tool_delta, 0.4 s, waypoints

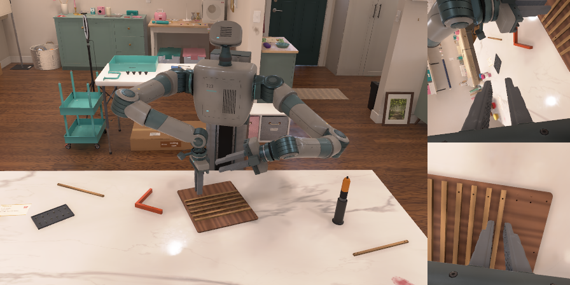R -42 958 1417, 0 100 -1, -36 1 93, 17. L 45 723 1237, -89 42 19, 41 91 -9, 24. Base. Camera 1775, 1 45 89, 100 -3 0

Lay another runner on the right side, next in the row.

R500499496500500500500 L500500500 B500500500
